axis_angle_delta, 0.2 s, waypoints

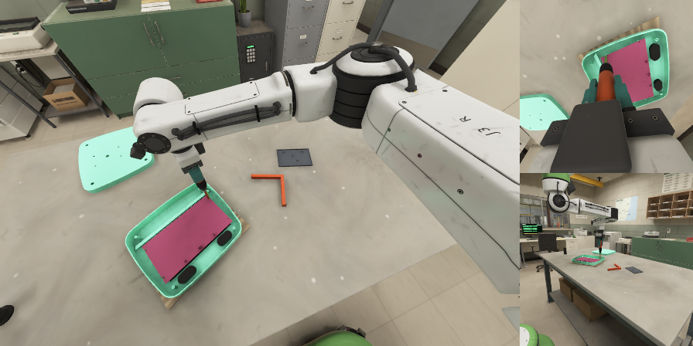R 840 249 955, 0 2 -100, -97 -23 0, 30. Base. Head -20 56. Camera 509 171 1380, 52 -19 -83, -34 -94 0

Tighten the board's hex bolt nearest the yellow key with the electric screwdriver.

position: 0.0 -0.1 -0.5; rotation: 0.89 -0.45 -0.10 0.7; gripper: 0.0
base: 0.0 0.0 0.0
